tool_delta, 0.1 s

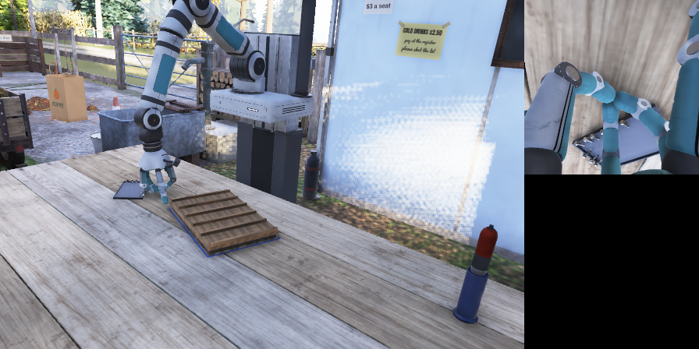R -322 515 1188, 10 99 1, -99 10 -10, 3, tips 0 -8 131, 105 -34 136, 7 7 133, -7 8 133, -102 -33 138. Base. Camera 1293, 2 34 94, 100 -5 0

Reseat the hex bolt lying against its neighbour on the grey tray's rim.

R500497474500500500497t500501500i501499499m498500499r502499499l500500500 B500500500
